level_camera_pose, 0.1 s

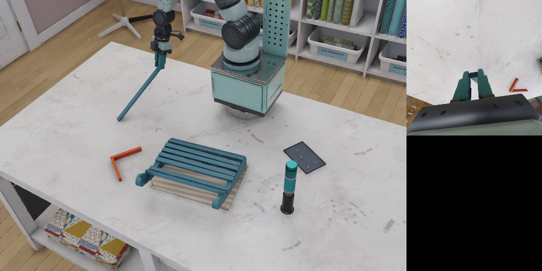R -273 1084 1587, -21 97 -15, 58 0 -82, 19. Camera 1272, -5 69 72, 100 7 0
R432771647479597485558500418019

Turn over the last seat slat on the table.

R437784650492600495558500418010
